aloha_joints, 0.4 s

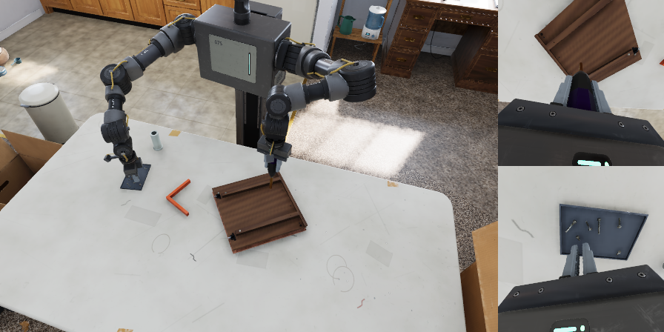R joints 78 23 -99 64 -73 -4 1, 600 -244 33, 0 0 -100, -76 -65 0, 8. L joints 123 47 -122 122 -72 14 -19, 448 331 265, 0 0 -100, 0 -100 0, 34. Torso joints 748. Base. Camera 1174 589 1166, -58 -28 -76, -45 89 1
[2.140, 0.815, -2.131, 2.130, -1.262, 0.253, -0.329, 0.31, 1.354, 0.396, -1.727, 1.119, -1.267, -0.077, 0.022, 0.07, 0.748, 0.000, 0.000, 0.000]

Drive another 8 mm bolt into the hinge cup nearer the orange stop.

[2.143, 0.815, -2.130, 2.132, -1.263, 0.254, -0.328, 0.00, 1.345, 0.388, -1.736, 1.085, -1.252, -0.070, -0.010, 0.08, 0.748, 0.000, 0.000, 0.000]
